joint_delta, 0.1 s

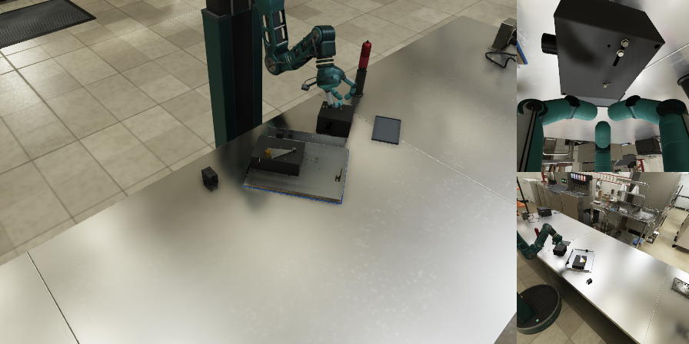R joints 0 6 132 -16 -109 -104, 454 29 116, 35 41 -84, -30 90 31, 15, tips 0 -16 136, 13 8 136, -14 8 137. Torso joints 621. Base. Camera 1154 -1002 932, -54 48 -69, 67 74 0

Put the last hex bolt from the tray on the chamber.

R464527473462514345499t500500500i500500500m500500500 B500500500
